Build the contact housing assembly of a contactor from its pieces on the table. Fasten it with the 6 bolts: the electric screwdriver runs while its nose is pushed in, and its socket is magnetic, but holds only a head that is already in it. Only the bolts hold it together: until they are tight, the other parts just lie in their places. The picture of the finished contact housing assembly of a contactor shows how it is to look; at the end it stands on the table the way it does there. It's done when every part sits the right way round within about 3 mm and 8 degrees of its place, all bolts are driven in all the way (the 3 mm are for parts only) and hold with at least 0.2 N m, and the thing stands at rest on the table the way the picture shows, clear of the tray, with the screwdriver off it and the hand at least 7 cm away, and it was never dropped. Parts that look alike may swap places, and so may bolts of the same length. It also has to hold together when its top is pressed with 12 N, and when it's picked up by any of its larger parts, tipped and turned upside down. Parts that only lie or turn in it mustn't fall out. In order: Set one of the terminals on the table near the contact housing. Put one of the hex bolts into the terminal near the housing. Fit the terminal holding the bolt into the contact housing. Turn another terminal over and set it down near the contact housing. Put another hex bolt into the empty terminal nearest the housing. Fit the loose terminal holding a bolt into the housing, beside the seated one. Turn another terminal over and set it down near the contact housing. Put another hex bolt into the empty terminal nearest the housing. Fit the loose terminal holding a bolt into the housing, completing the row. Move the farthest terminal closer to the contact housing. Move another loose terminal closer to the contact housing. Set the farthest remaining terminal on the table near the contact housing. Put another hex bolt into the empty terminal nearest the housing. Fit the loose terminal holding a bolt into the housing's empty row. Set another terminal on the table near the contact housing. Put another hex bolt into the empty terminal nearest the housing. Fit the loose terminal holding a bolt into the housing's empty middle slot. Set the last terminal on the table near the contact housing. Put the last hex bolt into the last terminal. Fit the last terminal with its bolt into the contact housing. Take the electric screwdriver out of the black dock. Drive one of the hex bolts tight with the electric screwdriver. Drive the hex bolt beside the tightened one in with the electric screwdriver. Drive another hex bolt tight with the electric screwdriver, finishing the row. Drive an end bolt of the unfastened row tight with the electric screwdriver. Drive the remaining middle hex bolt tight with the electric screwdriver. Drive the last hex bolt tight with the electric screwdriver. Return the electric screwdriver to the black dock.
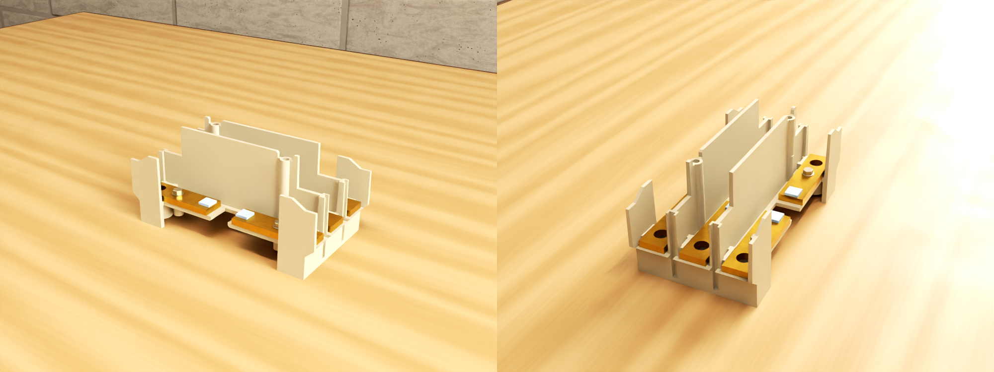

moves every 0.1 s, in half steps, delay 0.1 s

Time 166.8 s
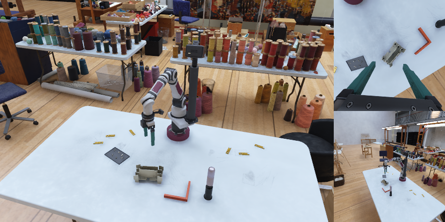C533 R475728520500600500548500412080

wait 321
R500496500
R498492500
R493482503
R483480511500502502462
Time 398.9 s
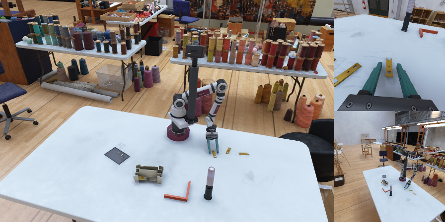C533 R578790562504547412400502496042

R502486500
R506472501498502500500
R516466501494508499500
R530470504489514496500
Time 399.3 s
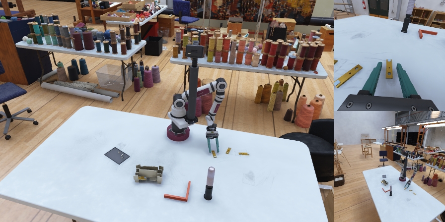C533 R578787562504547412400502496042

R541478508487520495500
R546484514487526495500
R548490516491530496500
R546494516496530497500
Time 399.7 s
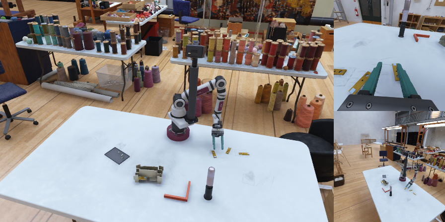C533 R585782564493540408401505510042

R546498516502530498500
R547498518507530497500
R545500518513528499500
R543504519517526497500
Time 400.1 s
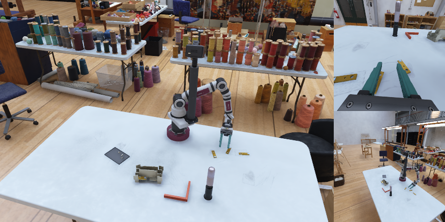C533 R596781568471541414406506535042

R538510516519520498500
R528516512515514497500
R517518506509508498500
R510512502
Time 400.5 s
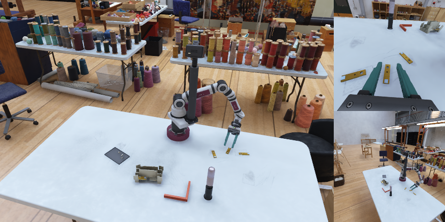C533 R602783571460550423412502547042

R502506500
R500502500
hold
hold
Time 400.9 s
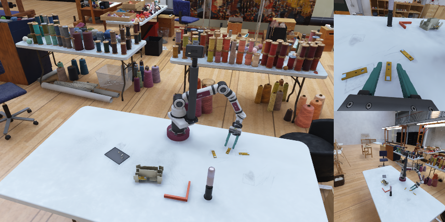C533 R603784572459551424412502548042

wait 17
R500502500
R500506500
R502514500
R502522502
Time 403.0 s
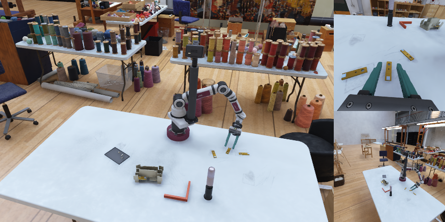C533 R603785572460551424412502548042

R502524502
R500520500502500500500
R500512500
R500506500
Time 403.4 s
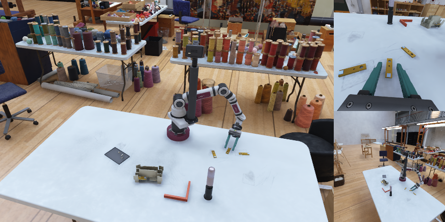C533 R603789572459551424412502548042

R500502500
hold
R500500500500500500471
hold
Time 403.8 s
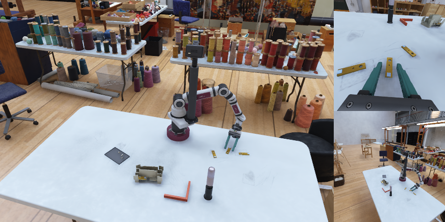C533 R603790572459552425412501548042

hold
hold
hold
hold
R500500500500500500492
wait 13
R500496500
R498490500
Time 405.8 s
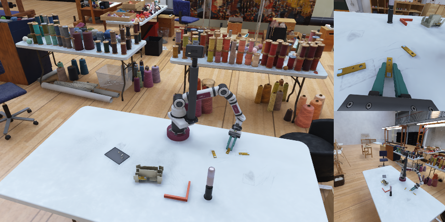C533 R603790572459552425412501548018

R494478501
R485464503500502500500
R462456504500504500500
R438458506500508502500
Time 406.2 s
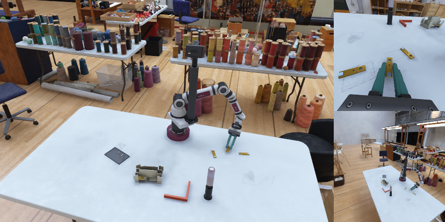C533 R601785572459552425413502548018

R415468507500512502500
R400480510500514502500
R391494514500516502500
R390508516500518502500
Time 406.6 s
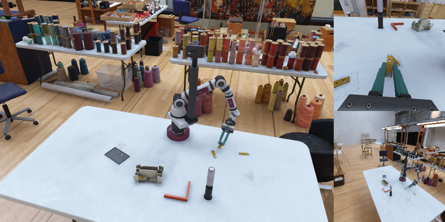C533 R586779574455552427415502553018

R401520516500518502500
R416530513500514502500
R441536508500510502500
R466538505
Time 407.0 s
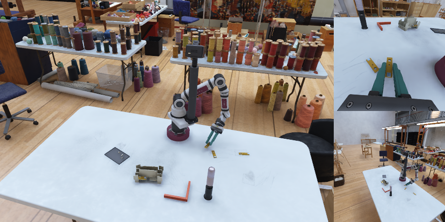C533 R566783577448551432421502562018

R487530503
R498522502
R500514500
hold
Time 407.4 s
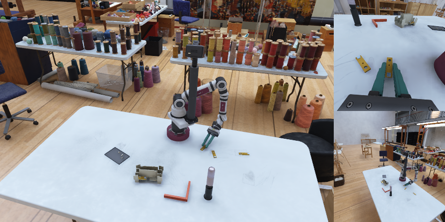C533 R561789577446551433423501564018

R500502500
hold
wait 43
R500500500500502500524
hold
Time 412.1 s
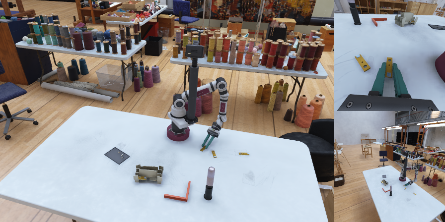C533 R561790577446551433423501564018

R500500500500500500500
hold
hold
hold
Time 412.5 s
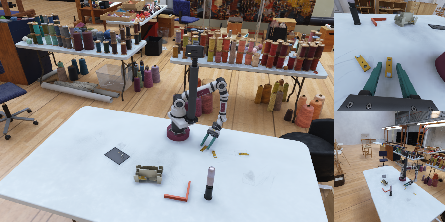C533 R561790577446551434423501564042

hold
R500496498
R502490498
R507476497500498500500
R516468493502496500538
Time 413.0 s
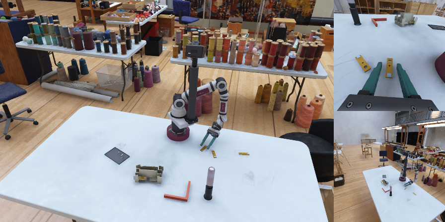C533 R561789577446551434423501564042

R539466488502488498500
R564472485504482499500
R585480483504476499500
R600488480504472499500
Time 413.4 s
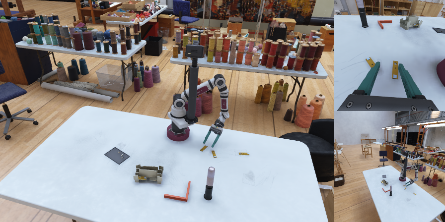C533 R569783575451553431419500558061

R604492479502470498500
R605496477500470498500
R606498479498468498500
R606500481498468498500
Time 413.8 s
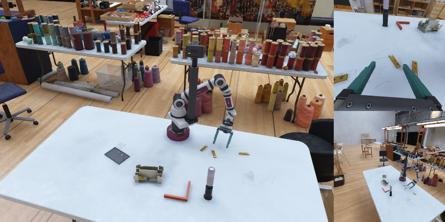C533 R590781571465555424409499542080

R606500481496468499500
R606498481494468499500
R602502482492470498500
R593506484492472498500
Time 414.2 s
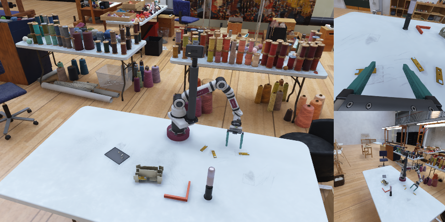C533 R615780566484553417402500519080

R572516488494478499500
R549524492496484499500
R526522495
R509514498
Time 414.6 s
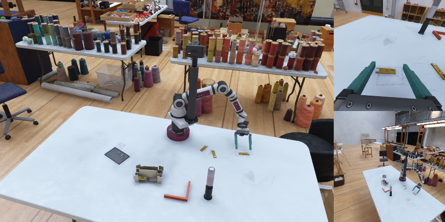C533 R627783564494550414400500507080

R502506500500498498500
hold
hold
hold
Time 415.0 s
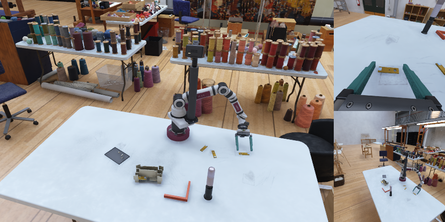C533 R628785564496550413400501506080

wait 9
R500502500
R500506500
R500514500
R500524500
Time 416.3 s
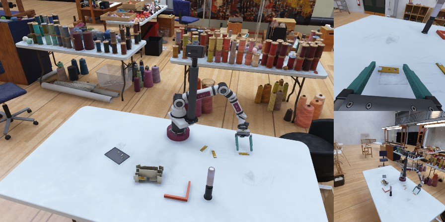C533 R628785564496550414400501506080

R500526500
R500520500500498500500
R500512500
R500506500
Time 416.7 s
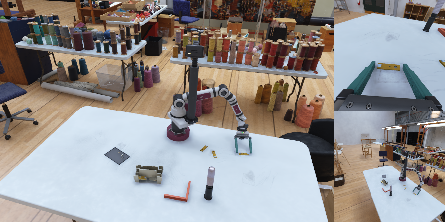C533 R628790564496550413400501505080

hold
R500500500500500500482
hold
hold
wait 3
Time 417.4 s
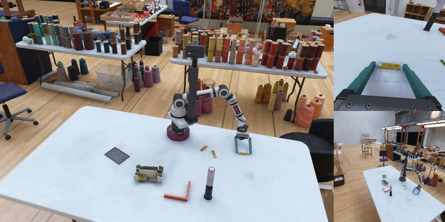C533 R628790564496550413400501505080

hold
hold
R500500500500500500492
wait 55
R500498500
R502494500
R502486500
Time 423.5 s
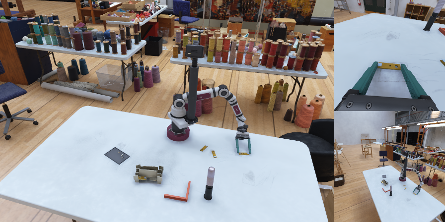C533 R628790564496550413400501505067

R500470500
R502454500500500498500
R510440502501500494500
R525432505502500488500
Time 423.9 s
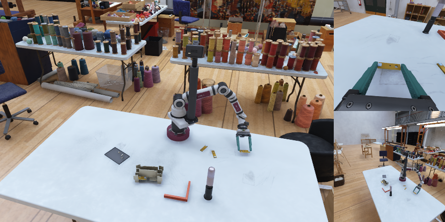C533 R629783564497551414400502504067

R549426512504500480500
R566420518508498473500
R575410522509496467500
R577404522509494465500
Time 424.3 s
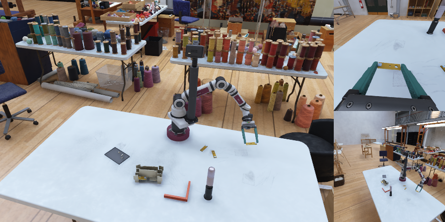C533 R642765567508555417402520504067

R573400523509494465500
R569398522509494465500
R563396523509494465500
R559392522509492465500
